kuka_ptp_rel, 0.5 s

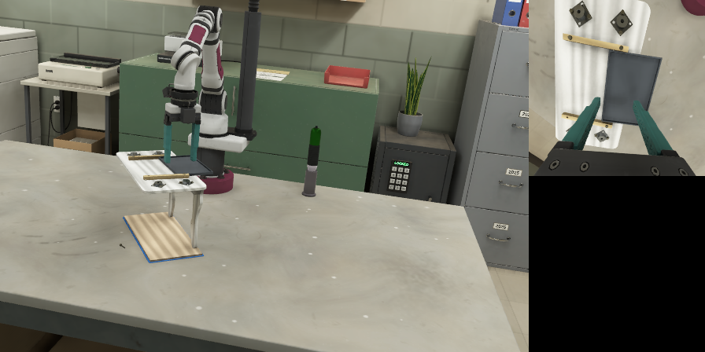R joints -5 24 90 -22 77 -58, 418 35 224, 1 -1 -100, -67 75 -1, 60. Camera 1778 473 669, -94 -15 -32, -19 98 9

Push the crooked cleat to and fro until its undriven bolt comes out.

PTP_REL {A1 -0.48, A2 -2.88, A3 6.44, A4 1.65, A5 -4.59, A6 4.15}
